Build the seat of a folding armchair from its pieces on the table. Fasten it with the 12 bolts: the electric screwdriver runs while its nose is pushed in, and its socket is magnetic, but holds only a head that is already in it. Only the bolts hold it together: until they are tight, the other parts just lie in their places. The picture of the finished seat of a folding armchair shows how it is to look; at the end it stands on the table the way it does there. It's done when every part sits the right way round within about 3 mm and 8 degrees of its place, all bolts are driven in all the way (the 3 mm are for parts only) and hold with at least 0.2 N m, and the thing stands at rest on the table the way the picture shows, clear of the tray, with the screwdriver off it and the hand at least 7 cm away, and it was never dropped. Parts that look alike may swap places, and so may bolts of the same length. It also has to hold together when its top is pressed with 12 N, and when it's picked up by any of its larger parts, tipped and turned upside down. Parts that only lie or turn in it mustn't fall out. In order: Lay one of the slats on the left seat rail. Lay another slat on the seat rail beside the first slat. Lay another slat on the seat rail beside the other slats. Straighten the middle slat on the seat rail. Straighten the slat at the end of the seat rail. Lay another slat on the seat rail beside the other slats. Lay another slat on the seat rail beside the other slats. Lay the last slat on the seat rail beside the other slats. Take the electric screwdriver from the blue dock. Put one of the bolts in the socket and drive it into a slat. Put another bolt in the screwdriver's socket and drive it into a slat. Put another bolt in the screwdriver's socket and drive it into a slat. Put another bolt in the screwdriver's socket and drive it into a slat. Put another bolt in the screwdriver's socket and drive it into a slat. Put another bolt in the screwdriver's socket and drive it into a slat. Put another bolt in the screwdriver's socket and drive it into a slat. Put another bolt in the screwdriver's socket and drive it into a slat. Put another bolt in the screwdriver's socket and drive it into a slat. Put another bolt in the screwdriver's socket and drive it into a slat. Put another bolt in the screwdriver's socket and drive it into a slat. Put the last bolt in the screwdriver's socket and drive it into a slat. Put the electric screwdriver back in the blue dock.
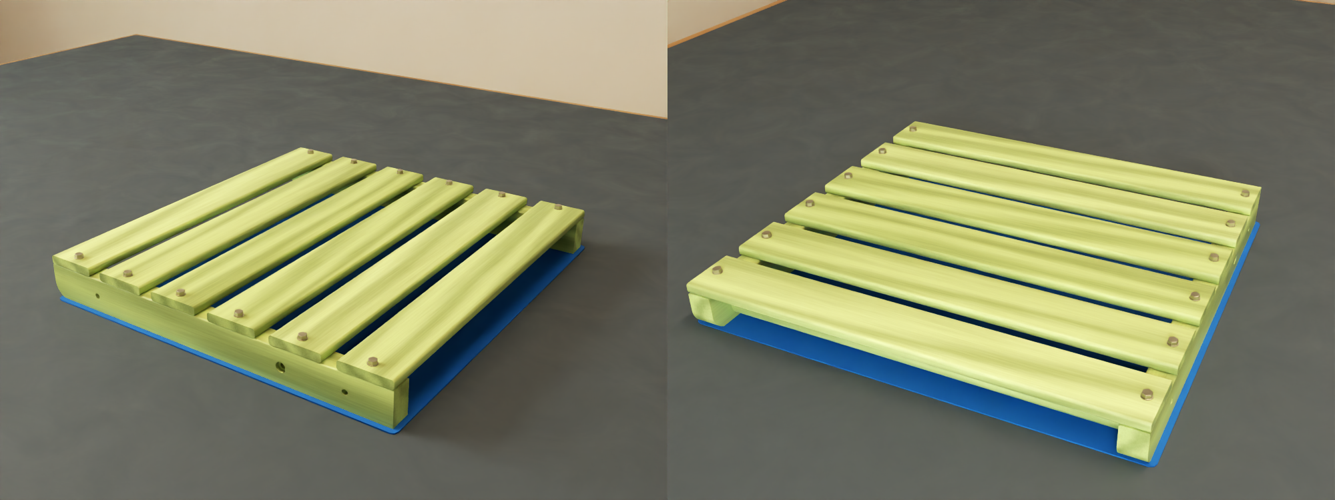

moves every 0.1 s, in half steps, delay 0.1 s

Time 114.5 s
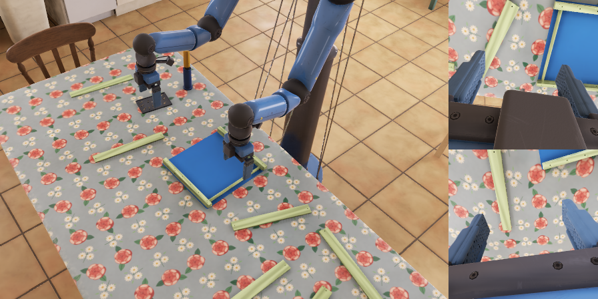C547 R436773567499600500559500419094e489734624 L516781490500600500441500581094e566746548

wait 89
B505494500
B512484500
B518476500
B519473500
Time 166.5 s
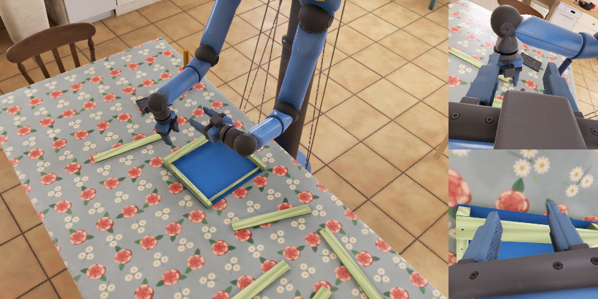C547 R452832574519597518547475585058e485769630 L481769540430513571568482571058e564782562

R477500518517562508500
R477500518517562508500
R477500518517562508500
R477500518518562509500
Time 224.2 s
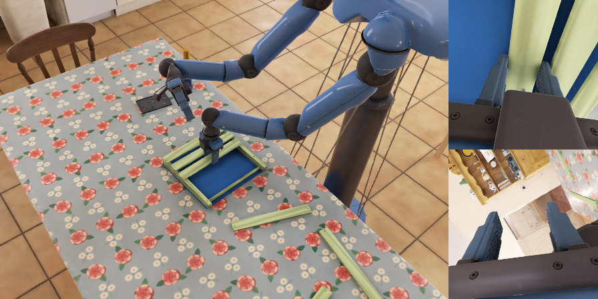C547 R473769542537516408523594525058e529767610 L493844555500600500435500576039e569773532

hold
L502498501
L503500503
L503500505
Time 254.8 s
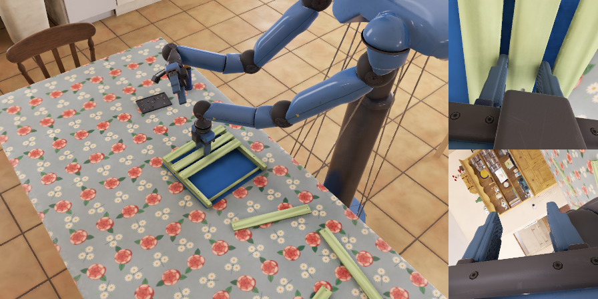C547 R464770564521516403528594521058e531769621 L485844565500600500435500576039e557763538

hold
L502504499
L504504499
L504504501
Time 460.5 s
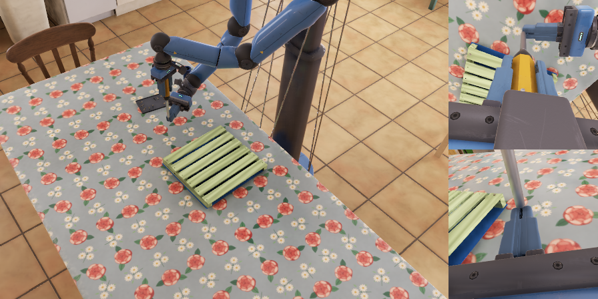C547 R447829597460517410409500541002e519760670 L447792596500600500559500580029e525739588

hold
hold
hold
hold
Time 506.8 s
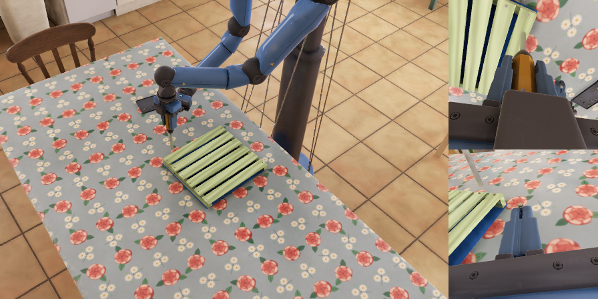C547 R447829597460518410409500540002e519760670 L453797561500600500422501562029e531743575

L480472590
L483472590
L486472589
L489476584
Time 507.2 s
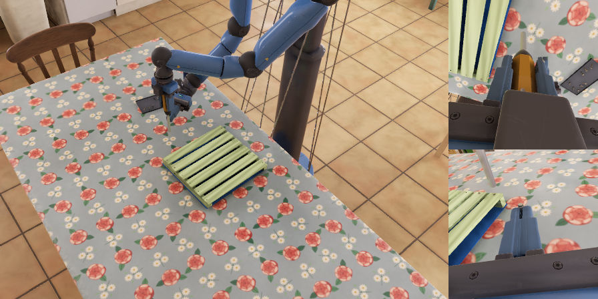C547 R447829597460518410409500540002e519760670 L449792578501600500422501562029e528742581

L491480576
L493488552
L497498528
L499504512
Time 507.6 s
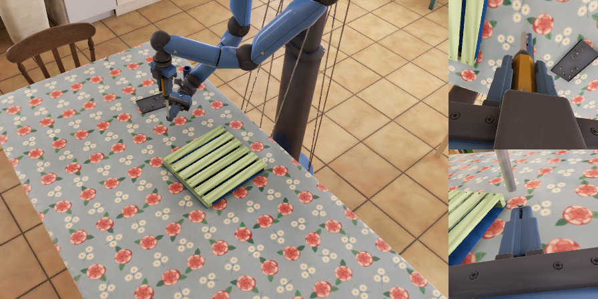C547 R447829597460518410409500540002e519760670 L447788594501600500422501562029e526740587

L500502507
hold
hold
L500498500
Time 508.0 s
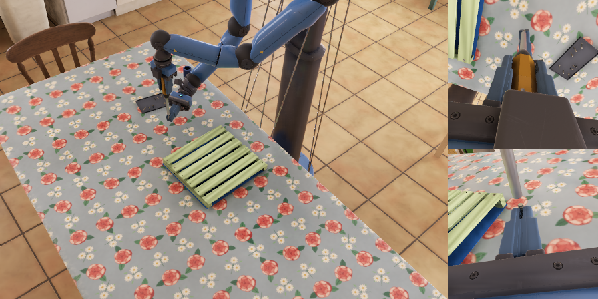C547 R447829597460518410409500540002e519760670 L447789596501600500422500562029e525739588

hold
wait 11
L502500501
L502504501
L502508501
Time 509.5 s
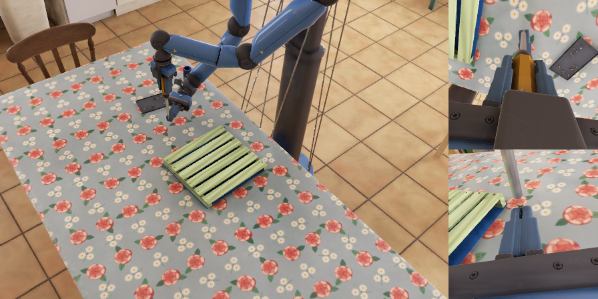C547 R447829597460518410409500540002e519760670 L447789596501600500422500562029e525739588

L502506501
L502504501
L499502502
L499502502
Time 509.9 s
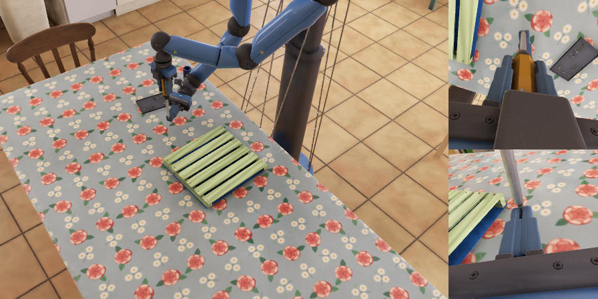C547 R447829597460518410409500540002e519760670 L447791596501600500422500562029e526740588

hold
L502498501500504500500
L502500501500516500500
L500500503500530500500
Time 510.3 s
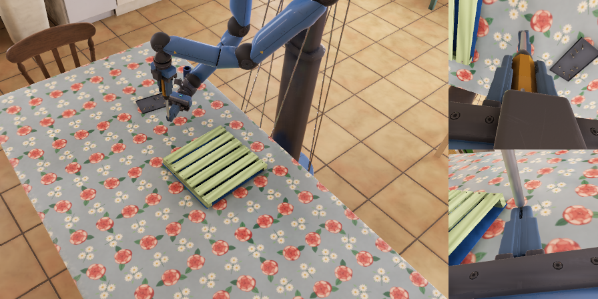C547 R447829597460518410409500540002e519760670 L447791597501600500424500565029e525740588

L500500503502536501500
L499500502502536501500
L498500499502536501500
L500500497502536501500
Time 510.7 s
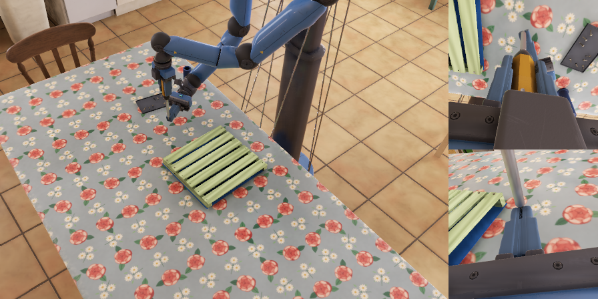C547 R447829597460518410409500541001e519760670 L447791597501600500444501583029e525739589

L503500500502536501500
L504500501500536500500
L503500502500536500500
L500500503500536500500
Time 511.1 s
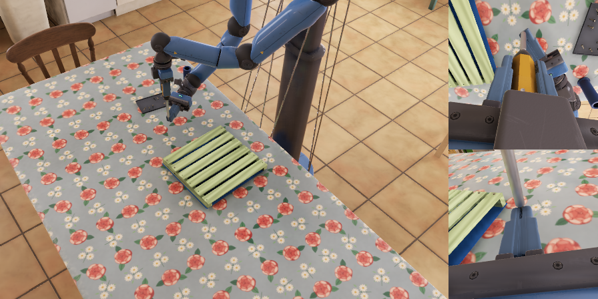C547 R447829597460518410409500540002e519760670 L447791597500600500469500595029e526740588

L500500503500536500500
L500500500500536500500
L501500498500536500500
L501500498500536500500
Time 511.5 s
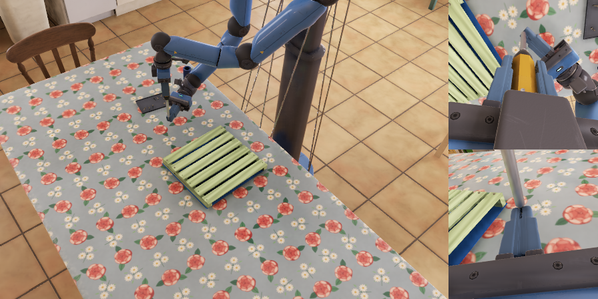C547 R447829597460518410409500540001e519760670 L447791597500600500493500600029e526740589

L500500500500536500500
L500498500500536500500
L500498500500536500500
L502500501500534500500
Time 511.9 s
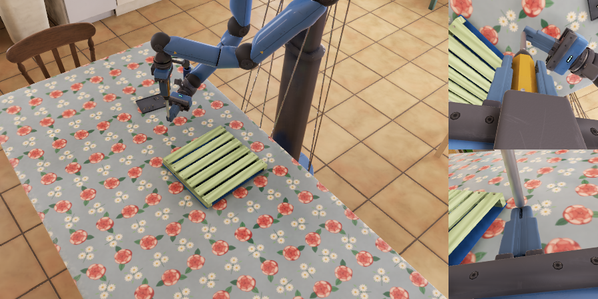C547 R447829597460518410409500540002e519760670 L447791597500600500524500597029e525739588

L502500501500534500500
L502498501500536500500
L500498500500536500500
L502500501500532500500
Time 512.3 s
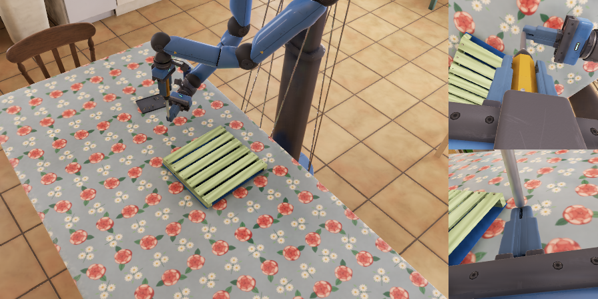C547 R447829597460518410409500540002e519760670 L447791597500600500550500587029e526740589

L502500501500520500500
hold
L500498500
hold
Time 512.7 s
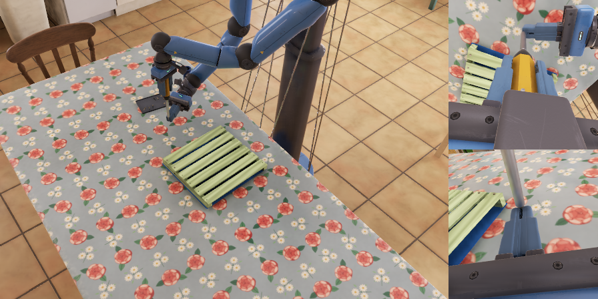C547 R447829597460518410409500540002e519760670 L447791597500600500560500580029e526740589

hold
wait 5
L500494500
L500490500
L501488498
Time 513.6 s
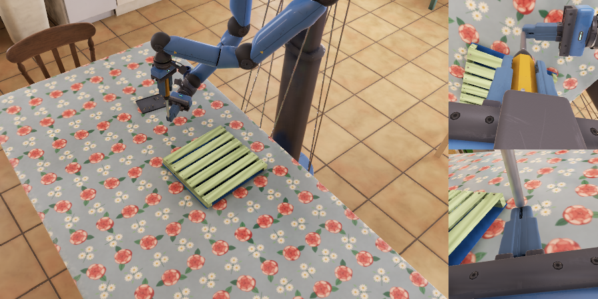C547 R447829597460518410409500540002e519760670 L447791597500600500560500580029e525739589

L501488498
L501490498
L498492499
hold
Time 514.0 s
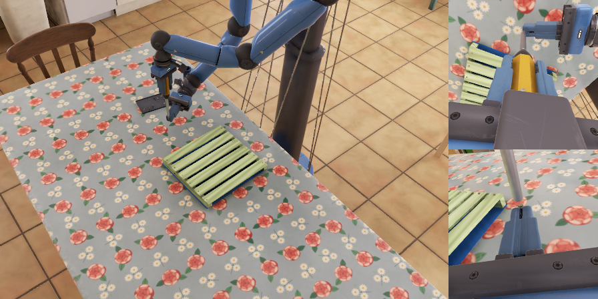C547 R447829597460518410409500540002e519760670 L447789596500600500560500580029e525739588

hold
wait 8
L502500501
L503504502
L503508502
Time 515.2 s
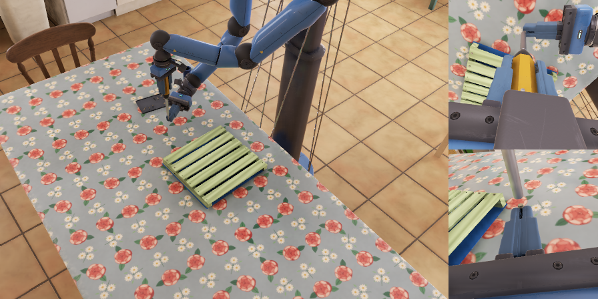C547 R447829597460518410409500540002e519760670 L446789596500600500560500580029e525739588

L502506501
L502504501
L502502501
L500502500
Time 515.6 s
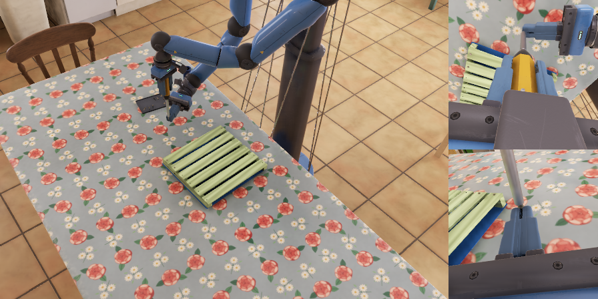C547 R447829597460518410409500540002e519760670 L447791597500600500560500580029e526740589

hold
L501500498
hold
hold
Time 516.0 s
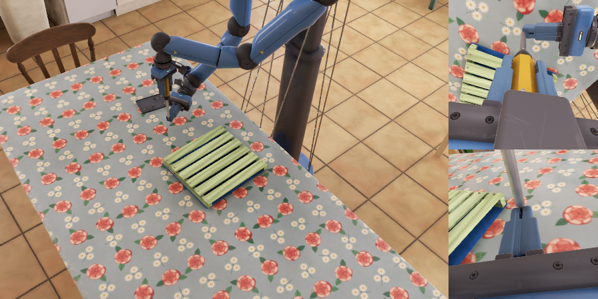C547 R447829597460518410409500540002e519760670 L447791597500600501560500580029e526740588

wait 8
L500496500
L499496502
hold
L500498500
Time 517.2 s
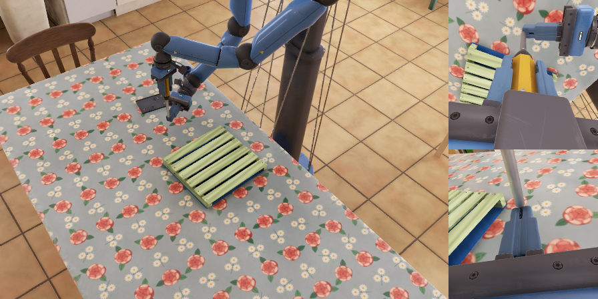C547 R447829597460518410409500540002e519760670 L447791597500600500560500580029e525739589

L501498498
L503500500500492500500
L502500501497478500500
L499500502497468500500
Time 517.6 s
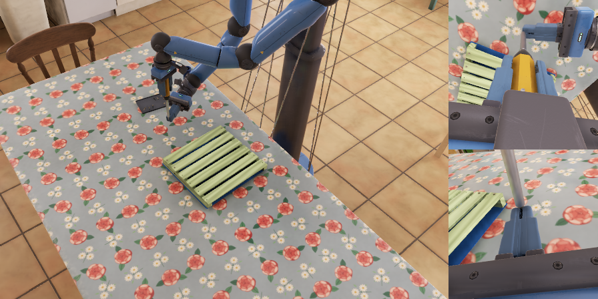C547 R447829597460518410409500540002e519760670 L447791597500600500553500585029e526740589

L497500500500464500500
L497500498500464500500
L500500497499464502500
L502500497499464502500
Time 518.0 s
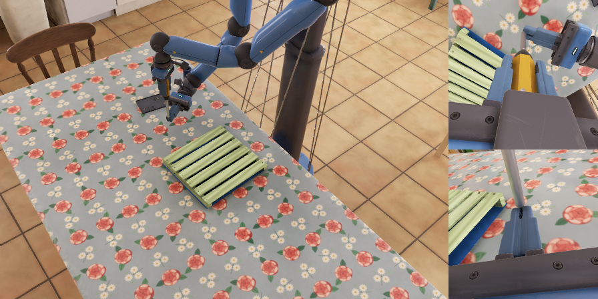C547 R447829597460518410409500540001e519760670 L446791597501600500528500596029e525739589

L503500500499464502500
L502502501499464502500
L499502502499464502500
L498502499500464500500
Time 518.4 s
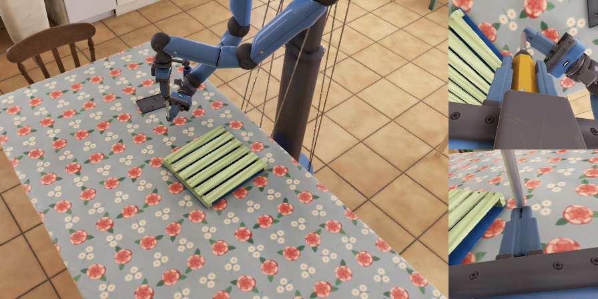C547 R447830597460518410409500540001e519760670 L447792597500600500500500600029e525739589

L498500499500464500500
L501500498499464502500
L503500500499464502500
L503500500499464502500
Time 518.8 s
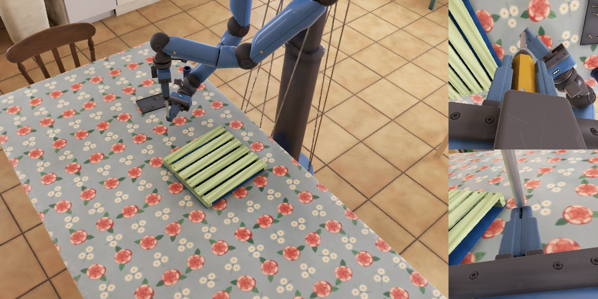C547 R447829597460518410409500540001e519760670 L446792597500600500473500596029e525739588

L502500501499464502500
L500500500500464500500
L501500498500466500500
L501500498500464500500
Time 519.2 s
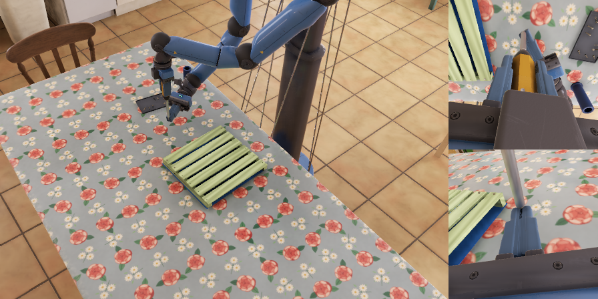C547 R447829597460518410409500540001e519760670 L447792597500600500450500587029e525739589

L503500500500464500500
L503500500498464499500
L502500501498464499500
L500498500500472500500
